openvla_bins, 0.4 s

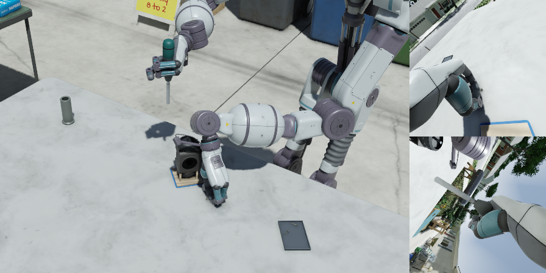R -186 -208 1497, -90 23 -36, 43 55 -72, 0, tips 47 74 129, 29 48 84, 7 47 83. L 22 201 1598, -9 77 64, -51 -58 63, 0, tips 24 -49 133, 28 -66 135, 9 -54 87. Base. Camera 1112, 5 -80 -60

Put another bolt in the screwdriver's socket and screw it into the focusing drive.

128 128 128 128 128 128 0 128 128 128 128 128 128 128 128 128 128 122 123 128 128 128 0 128 127 127 128 129 127 128 128 124 128 128 128
